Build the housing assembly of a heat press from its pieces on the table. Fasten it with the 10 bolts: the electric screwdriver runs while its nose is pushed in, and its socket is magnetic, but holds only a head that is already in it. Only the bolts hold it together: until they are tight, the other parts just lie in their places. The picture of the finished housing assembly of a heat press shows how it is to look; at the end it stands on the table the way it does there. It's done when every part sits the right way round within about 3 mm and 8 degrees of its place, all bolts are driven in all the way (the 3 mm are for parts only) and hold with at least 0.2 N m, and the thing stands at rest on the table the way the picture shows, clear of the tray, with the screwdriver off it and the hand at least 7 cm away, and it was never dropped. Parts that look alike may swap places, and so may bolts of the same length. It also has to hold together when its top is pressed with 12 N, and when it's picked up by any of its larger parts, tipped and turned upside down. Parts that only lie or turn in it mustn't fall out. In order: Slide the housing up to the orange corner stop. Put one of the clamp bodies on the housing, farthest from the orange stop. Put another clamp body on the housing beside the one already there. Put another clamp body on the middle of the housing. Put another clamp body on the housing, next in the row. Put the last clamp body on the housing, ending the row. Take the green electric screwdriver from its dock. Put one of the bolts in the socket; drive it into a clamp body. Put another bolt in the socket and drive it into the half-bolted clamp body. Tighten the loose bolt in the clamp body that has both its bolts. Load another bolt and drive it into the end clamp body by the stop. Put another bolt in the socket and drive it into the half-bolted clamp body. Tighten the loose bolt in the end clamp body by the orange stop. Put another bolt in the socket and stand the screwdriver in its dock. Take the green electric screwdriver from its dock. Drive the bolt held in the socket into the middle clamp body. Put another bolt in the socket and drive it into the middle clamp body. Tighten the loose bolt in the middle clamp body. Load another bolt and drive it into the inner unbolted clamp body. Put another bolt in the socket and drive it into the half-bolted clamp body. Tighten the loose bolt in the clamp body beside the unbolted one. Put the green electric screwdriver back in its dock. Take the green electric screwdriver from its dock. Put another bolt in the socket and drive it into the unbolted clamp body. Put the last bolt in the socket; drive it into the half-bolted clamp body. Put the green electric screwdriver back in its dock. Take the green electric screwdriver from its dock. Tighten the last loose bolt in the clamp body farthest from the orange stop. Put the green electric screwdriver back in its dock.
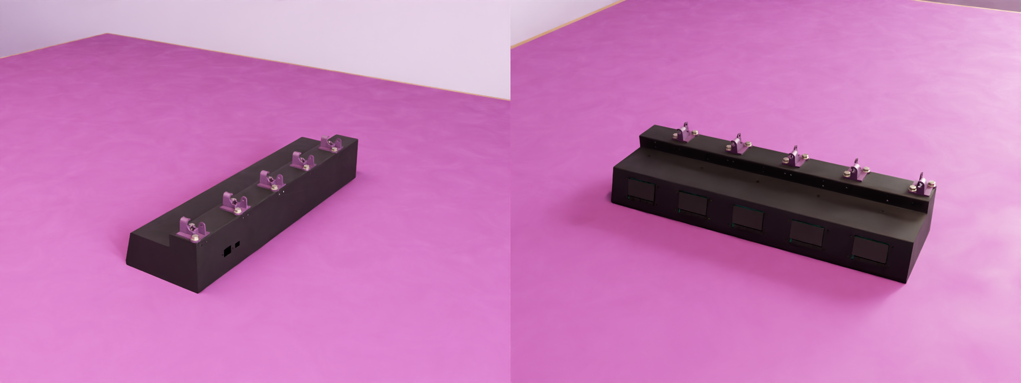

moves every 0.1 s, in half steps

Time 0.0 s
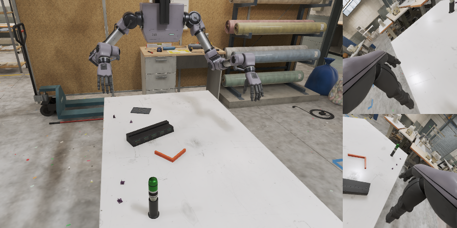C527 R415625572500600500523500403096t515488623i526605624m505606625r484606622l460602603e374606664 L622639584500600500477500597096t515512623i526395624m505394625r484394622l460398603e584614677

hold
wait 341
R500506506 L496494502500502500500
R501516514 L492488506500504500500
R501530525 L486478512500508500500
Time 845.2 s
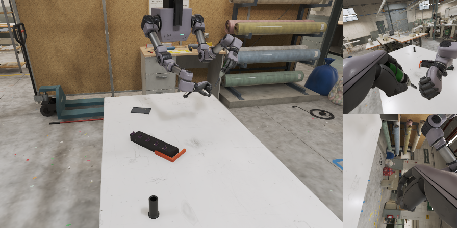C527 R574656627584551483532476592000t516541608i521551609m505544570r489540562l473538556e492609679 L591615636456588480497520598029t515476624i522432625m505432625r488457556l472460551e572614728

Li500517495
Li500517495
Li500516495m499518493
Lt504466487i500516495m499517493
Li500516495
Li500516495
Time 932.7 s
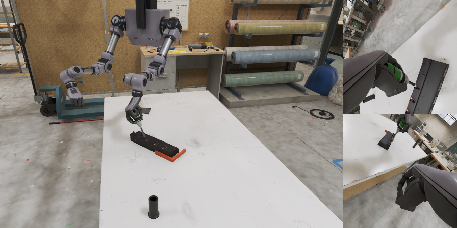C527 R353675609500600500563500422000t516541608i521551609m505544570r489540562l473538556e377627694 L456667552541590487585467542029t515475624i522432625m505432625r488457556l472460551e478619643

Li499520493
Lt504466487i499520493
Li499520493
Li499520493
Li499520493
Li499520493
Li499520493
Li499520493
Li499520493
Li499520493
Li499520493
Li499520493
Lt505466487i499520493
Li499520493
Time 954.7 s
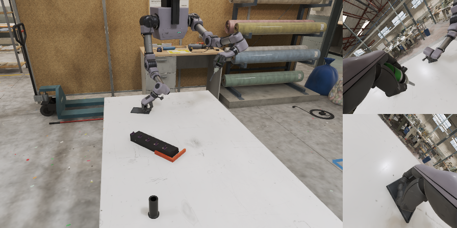C527 R457711667493599508407496464000t515540608i521551609m505544567r488541560l473539554e461639747 L585617662464592486585538536028t514475624i522432625m505432625r488457556l472460551e585587744

R500482500 Li499520493
R500480500 Li499520493
R501478499 Li499520493
R501478499 Li499520493
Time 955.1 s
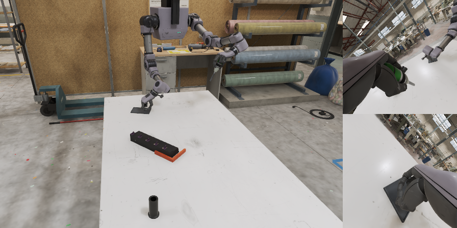C527 R457706667493599508407496464000t515540608i521551609m505544567r488541559l473539554e460640748 L585617662464592486585538536028t514475624i522432625m505432625r488457556l472460551e585587744

R500482500 Li499520493
R500490500 Li499520493
R499494499 Li499520493
Li499520493
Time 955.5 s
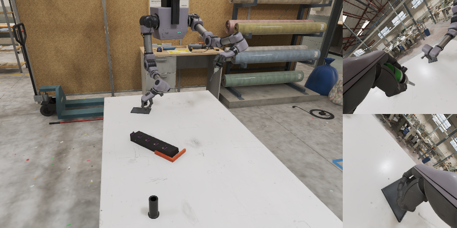C527 R457704667493599508407496464000t515540608i521551609m505544567r488541559l473539554e459640748 L585617662464592486585538536028t514475624i522432625m505432625r488457556l472460551e585587744

Li499520493
Li499520493
Li499520493
Li499520493
Li499520493
Li499520493
Li499520493
Li499520493
Li499520493
Li499520493m499519492
Li499520493m499519492
Li499520493m499519492
Li499520493m499519492
Li499520493m499519492
Li499520493m499519492
Li499520493m499519492
R501494499501500499500 Li499520493m499519492
R501484499501498499500 Li499520493m499519492
R504476498504494498500 Li499520493m499519492
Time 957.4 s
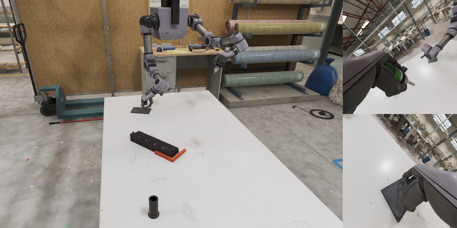C527 R457702666493599508407497464000t515540608i521551609m505544567r488541559l473539554e459640749 L585617662464592486585538536028t514475624i522432625m505432625r488457556l472460551e585587744

R510472501508490497500 Li499520493m499519492
R518474500515486495500 Li499520493m499519492
R525484499521480492500 Li499520493m499519492
R529492494523476489500 Li499520493m499519492
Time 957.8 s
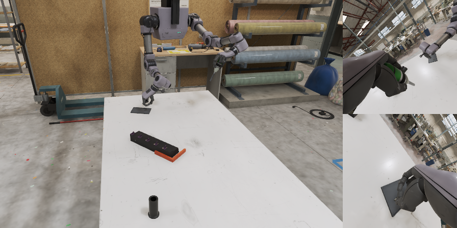C527 R460697667496598518411505454000t515540608i521551609m505544567r488541559l473539554e460640748 L585617662464592486585538536028t514475624i522432625m505432625r488457556l472460551e585587744

R531494493525472490500 Li499520493
R532496494523472489500 Li499520493
R534498495522472488500t501504499 Li499520493
R531498498522472488500 Li499520493
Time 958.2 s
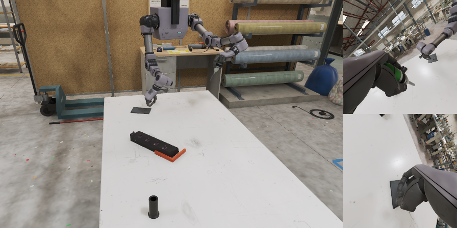C527 R467696667498594534424521439000t515540608i521551609m505544567r488541559l473539554e462638743 L585617662464592486585538536028t514475624i522432625m505432625r488457556l472460551e585587744

R531496498522472488500 Li499520493
R530496497521472486500 Li499520493
R531496496519470488500 Li499520493
R531496496518470486500 Li499520493
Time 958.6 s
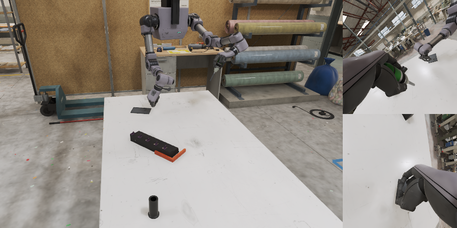C527 R474695667497587548441538429000t515540608i521551610m505544567r488541559l473539554e465637739 L585617662464592486585538536028t514475624i522432625m505432625r488457556l472460551e585587744

R532494497516470485500 Li499520493
R530492497516468485500 Li499520493
R528494496516468485500 Li499520493
R528494496515468486500 Li499520493
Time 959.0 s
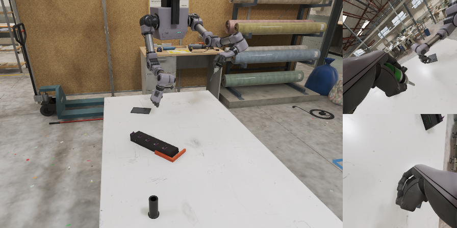C527 R480694667494581558464552423000t515540608i521551610m505544567r488541559l473539554e467635735 L585617662464592486585538536028t514475624i522432625m505432625r488457556l472460551e585587744

R530492497513470485500 Li499520493
R534492498512470484500 Li499520493
R531492498512468484500 Li499520493
R530492497510468482500 Li499520493
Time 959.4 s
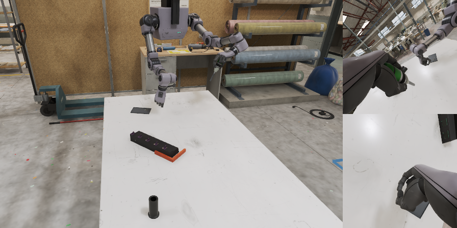C527 R487692666488576564489563423000t515540608i521551610m505544567r488541559l473539554e470633731 L585617662464592486585538536028t514475624i522432625m505432625r488457556l472460551e585587744

R528490499510468482500 Li499520493
R528490499509468484500 Li499520493
R531492498508468483500 Li499520493
R534492495506468481500 Li499520493
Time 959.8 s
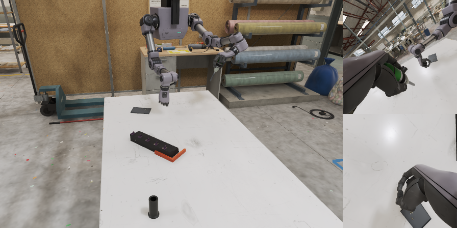C527 R493690666482573565516568428000t515540608i521551610m505544567r488541559l473539554e472631728 L585617662464592486585538536028t514475624i522432625m505432625r488457556l472460551e585587744

R534490495506468481500 Li499520493
R531488496506468481500 Li499520493
R531488496503468481500 Li499520493
R532490497502468480500 Li499520493
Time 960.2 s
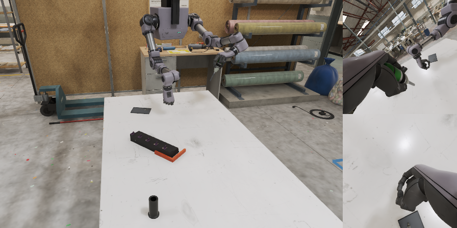C527 R500688665476574563542566438000t515540608i521551610m505544567r488541559l473539554e474629725 L585617662464592486585538536028t514475624i522432625m505432625r488457556l472460551e585587744

R533492500502468480500 Li499520493
R531490498502470480500 Li499520493
R531490498502470480500 Li499520493
R531488498500470479500 Li499520493
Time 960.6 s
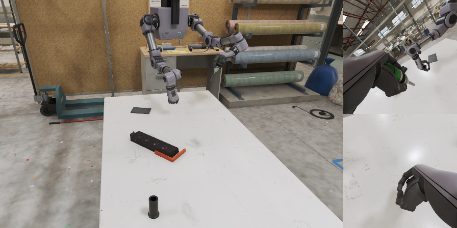C527 R507686665473577558565559452000t515540608i521551610m505544567r488541559l473539554e477627723 L585617662464592486585538536028t514475624i522432625m505432625r488457556l472460551e585587744

R530486497497470479500 Li499520493
R530488497497468479500 Li499520493
R532488497497468479500 Li499520493
R531488496496470478500 Li499520493
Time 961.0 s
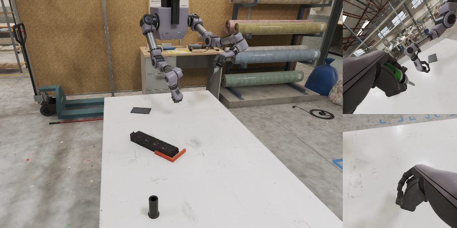C527 R513684664472582550583547469000t515540608i521551610m505544567r488541559l473539554e479625720 L585617662464592486585538536028t514475624i522432625m505432625r488457556l472460551e585587744

R529488494496472478500 Li499520493
R528488496495472476500 Li499520493
R529488494493472478500 Li499520493
R529488494493472478500 Li499520493
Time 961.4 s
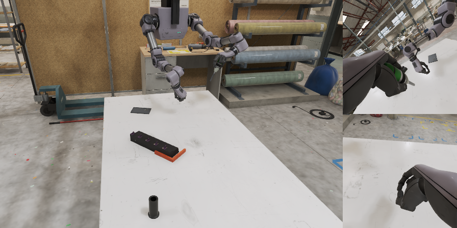C527 R520681663477588541594531487000t515540608i521551610m505544567r488541559l473539554e480623718 L585617662464592486585538536028t514475624i522432625m505432625r488457556l472460551e585587744

R531486496492472476500 Li499520493
R531484496490472475500 Li499520493
R531484498490472475500 Li499520493
R531486498489472477500t502503498 Li499520493
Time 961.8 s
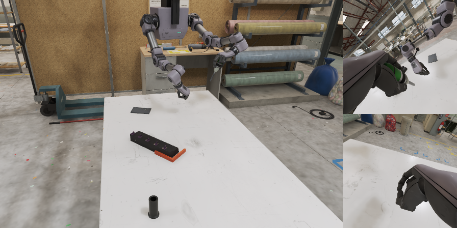C527 R527678662486594530599513506000t515540608i521551610m505544567r488541559l473539554e481622717 L585617662464592486585538536028t514475624i522432625m505432625r488457556l472460551e585587744

R531488498487474475500 Li499520493
R530488497487474475500 Li499520493
R528486496487476475500 Li499520493
R531484496487476475500 Li499520493
